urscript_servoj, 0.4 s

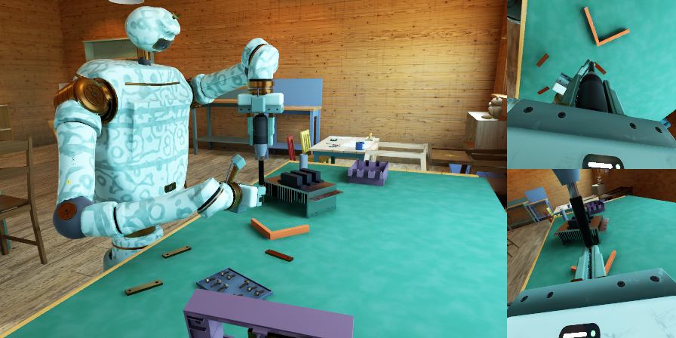R joints 33 34 -31 100 125 -62 -51, 499 -68 159, 17 97 -17, 99 -17 0, 4. L joints 116 -1 -94 70 143 -112 31, 501 -58 292, 0 0 -100, 97 23 0, 37. Torso joints 279. Base. Camera 880 -937 445, -40 88 -23, 91 41 -1
servoj([0.5693, 0.5876, -0.5359, 1.7392, 2.1846, -1.0788, -0.8880]) # right
rq_move(247) # right
servoj([2.0298, -0.0221, -1.6365, 1.2270, 2.5037, -1.9568, 0.5436]) # left
rq_move(169) # left
set_torso([0.279])
set_base([0.000, 0.000, 0.0000])

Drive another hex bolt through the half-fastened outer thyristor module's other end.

servoj([0.5658, 0.5865, -0.5314, 1.7398, 2.1922, -1.0784, -0.8926]) # right
rq_move(255) # right
servoj([2.0163, -0.0212, -1.6217, 1.2292, 2.4934, -1.9684, 0.4886]) # left
rq_move(192) # left
set_base([0.000, 0.000, 0.0001])
